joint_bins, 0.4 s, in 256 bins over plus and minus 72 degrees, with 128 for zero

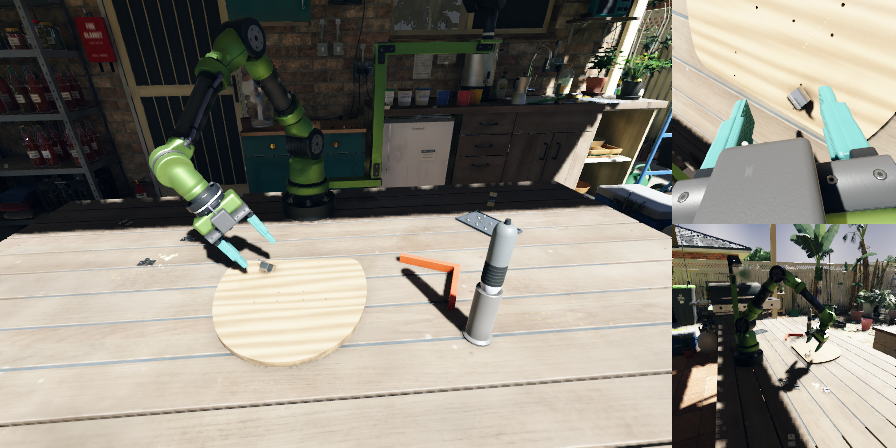R joints 37 32 7 103 3 79 -89, 354 -105 81, -4 54 -84, 36 -78 -52, 63. Camera 906 29 422, -88 5 -47, 7 100 -2

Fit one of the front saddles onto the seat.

132 150 139 98 93 175 90 170
